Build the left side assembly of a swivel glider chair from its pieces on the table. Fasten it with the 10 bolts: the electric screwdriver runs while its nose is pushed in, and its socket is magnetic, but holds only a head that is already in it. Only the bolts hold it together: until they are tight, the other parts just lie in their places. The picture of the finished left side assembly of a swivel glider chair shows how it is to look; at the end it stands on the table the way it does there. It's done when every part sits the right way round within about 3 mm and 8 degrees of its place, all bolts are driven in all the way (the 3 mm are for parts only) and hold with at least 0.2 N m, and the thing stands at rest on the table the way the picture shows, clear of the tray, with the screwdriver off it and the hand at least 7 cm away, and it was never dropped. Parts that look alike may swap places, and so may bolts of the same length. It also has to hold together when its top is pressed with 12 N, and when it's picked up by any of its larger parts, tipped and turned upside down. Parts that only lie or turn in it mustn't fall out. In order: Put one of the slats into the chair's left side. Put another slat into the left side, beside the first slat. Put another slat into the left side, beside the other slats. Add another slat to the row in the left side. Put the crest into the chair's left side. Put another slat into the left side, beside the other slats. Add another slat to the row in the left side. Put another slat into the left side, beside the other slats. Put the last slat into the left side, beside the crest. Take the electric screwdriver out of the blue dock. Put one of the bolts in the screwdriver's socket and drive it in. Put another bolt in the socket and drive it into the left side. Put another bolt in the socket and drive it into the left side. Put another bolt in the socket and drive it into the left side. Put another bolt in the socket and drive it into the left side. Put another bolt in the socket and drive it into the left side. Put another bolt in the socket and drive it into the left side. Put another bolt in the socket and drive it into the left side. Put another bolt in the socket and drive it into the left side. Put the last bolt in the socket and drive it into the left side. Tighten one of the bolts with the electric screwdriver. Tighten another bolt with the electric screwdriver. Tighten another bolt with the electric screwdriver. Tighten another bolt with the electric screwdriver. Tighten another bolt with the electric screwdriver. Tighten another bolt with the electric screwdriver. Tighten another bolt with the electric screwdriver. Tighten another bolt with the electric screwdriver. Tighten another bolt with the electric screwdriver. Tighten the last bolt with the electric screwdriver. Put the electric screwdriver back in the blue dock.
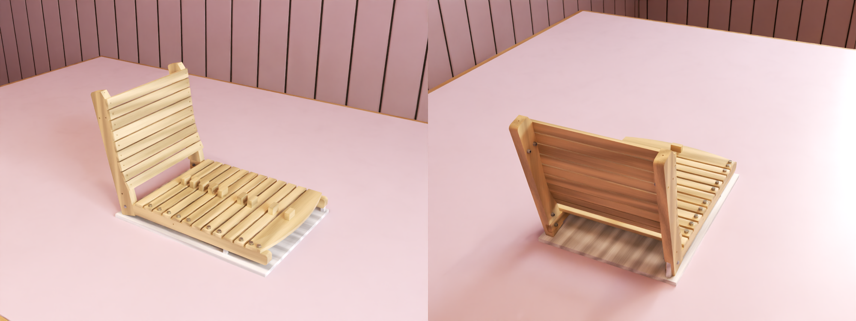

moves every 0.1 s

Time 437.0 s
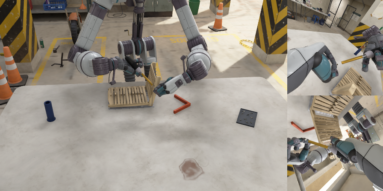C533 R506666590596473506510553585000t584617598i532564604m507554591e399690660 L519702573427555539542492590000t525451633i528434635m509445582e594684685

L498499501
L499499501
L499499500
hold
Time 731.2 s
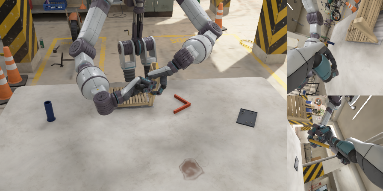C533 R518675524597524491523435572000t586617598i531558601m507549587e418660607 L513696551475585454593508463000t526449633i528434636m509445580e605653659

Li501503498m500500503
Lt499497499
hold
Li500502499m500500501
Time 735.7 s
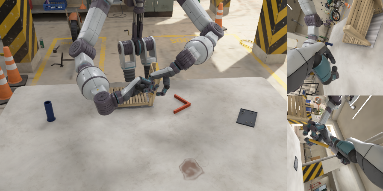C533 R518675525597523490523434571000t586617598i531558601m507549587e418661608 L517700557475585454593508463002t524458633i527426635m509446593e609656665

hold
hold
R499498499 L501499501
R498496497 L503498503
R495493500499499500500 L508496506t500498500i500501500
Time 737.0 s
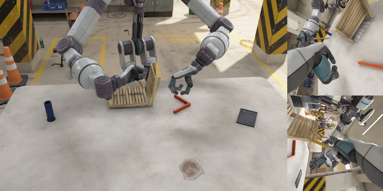C533 R511674558597525504508457590000t586617598i531558601m507549587e397662620 L553705564493591460600505494000t524456633i527427635m509446593e628653680

R495504551489488502500 L549511505507484498500
R494504551488488502500 L549510504507484498500
R494503552488488502500 L548511503507483498500e515492514
R493505552488489502500 L546511503507483499500
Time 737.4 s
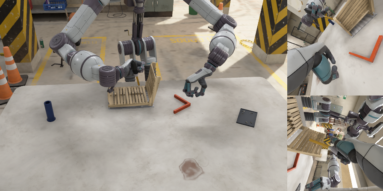C533 R508676581595529514494474596000t586617598i531558601m507549587e387659626 L575710566504595470598502519000t524456633i527427635m509446593e635651688

R492506552488489501500 L545510502507483500500
R491508551489488501500 L545510502508484501500
R491509549489489502500 L547510499507484501500
R490510547489490502500 L547510499507483501500e507493506
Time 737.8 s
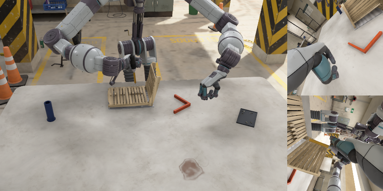C533 R505680603592533522480491598000t586617598i531558601m507549587e377655632 L595714566508598482590501543000t524456633i527427635m509446593e639649692

R489510547489490502500 L546511501507483501500
R488511547490490502500 L546508502507483502500
R488513547491490502500 L545508503507484502500
R489515546491491502500 L547508503506484502500
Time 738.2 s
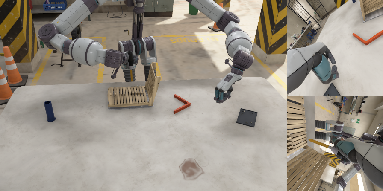C533 R500684621588538528468504595000t586617598i531558601m507549587e369650637 L612718568508600494579498562000t524456633i527427635m509446593e641647694

R489518546491492502500 L550508502506483503500e506494503
R490520541493493502500 L552511502506483504500
R492521532495496502500 L552513501505484503500
R494519521 L550515502505485503500
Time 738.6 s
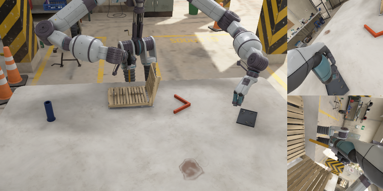C533 R496695640585543531460514590000t586617598i531558601m507549587e363646642 L637723569501600505559495581000t524456633i527427635m509446593e642646694

R497517509499499501500 L549516503504486503500
R499512501 L546516503503488503500
R500506499500499501500 L542516503503490503500
R500503499 L535516503502493502500e493496485
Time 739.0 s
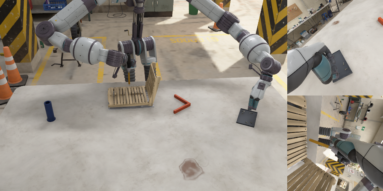C533 R496699641585542532459514590000t586617598i531558601m507549587e363647644 L656730571493599510545494589000t524456633i527427635m509446593e639646689

L527516503501496500500
R499501500 L517514501500498499500
L507513500
L501510499
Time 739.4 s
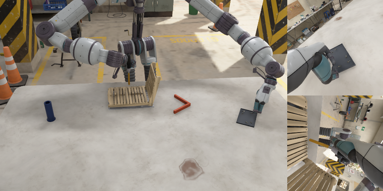C533 R495700641584543532459514590000t586617598i531558601m507549587e363648644 L662736571493599510542494590000t524456633i527427635m509446593e636646683

hold
hold
hold
L499500501
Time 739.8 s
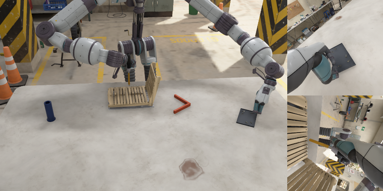C533 R495700641584543532459514590000t586617598i531558601m507549587e363648644 L662737571493599510542493590000t524456633i527427635m509446593e635646683

hold
L500500500
hold
hold
hold
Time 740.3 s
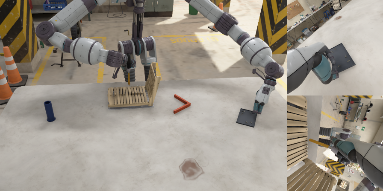C533 R495700641584543532459514590000t586617598i531558601m507549587e363648644 L662737571493599510542493590000t524456633i527427635m509446593e635646683

hold
hold
hold
hold
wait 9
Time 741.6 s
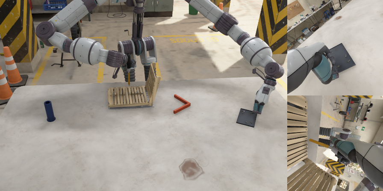C533 R495700641584543532459514590000t586617598i531558601m507549587e363648644 L662737571494599510542493590000t524456633i527427635m509446593e635646683

hold
hold
hold
hold
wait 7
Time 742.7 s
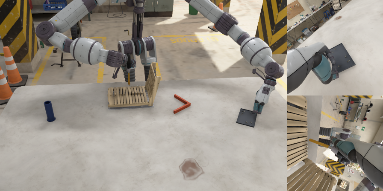C533 R495700641584543532459514590000t586617598i531558601m507549587e363648644 L662737571493599510542493590000t524456633i527427635m509446593e635646683

hold
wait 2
R500501500
R500503499
hold
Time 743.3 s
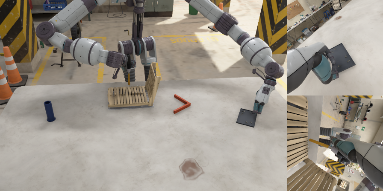C533 R495700641584543532459514590000t586617598i531558601m507549587e363648644 L662737571494599510542493590000t524456633i527427635m509446593e635646683

R500501500
hold
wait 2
R500499499
hold
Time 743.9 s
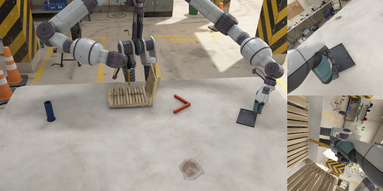C533 R495701641584543532459514590000t586617598i531558601m507549587e363648644 L662737571494599510542493590000t524456633i527427635m509446593e635646683

R501500500
R500500501
hold
R499500499
